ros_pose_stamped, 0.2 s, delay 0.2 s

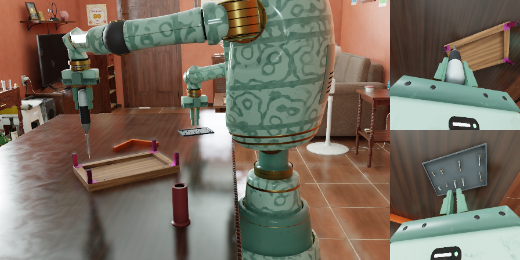R 426 -373 55, 0 1 -100, -79 -61 -1, 9. L 611 162 229, 0 -1 -100, -95 -31 0, 32. Base. Camera -227 1250 483, 36 -90 -26, -93 -37 -3
right_pose: {position: {x: 0.4257, y: -0.3726, z: 0.0552}, orientation: {x: -0.898, y: 0.441, z: 0.002, w: 0.005}}
right_gripper: {position: 0.0093}
left_pose: {position: {x: 0.6107, y: 0.1615, z: 0.2292}, orientation: {x: 0.808, y: -0.589, z: 0.005, w: 0.004}}
left_gripper: {position: 0.0320}
base: {forward: 0.0000, left: 0.0000, turn_left: 0.000}

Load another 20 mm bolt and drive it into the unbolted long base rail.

right_pose: {position: {x: 0.4248, y: -0.3764, z: 0.0477}, orientation: {x: -0.894, y: 0.447, z: 0.002, w: 0.003}}
right_gripper: {position: 0.0097}
left_pose: {position: {x: 0.6105, y: 0.1615, z: 0.2243}, orientation: {x: 0.807, y: -0.591, z: 0.008, w: 0.003}}
left_gripper: {position: 0.0220}
base: {forward: 0.0000, left: -0.0001, turn_left: 0.000}
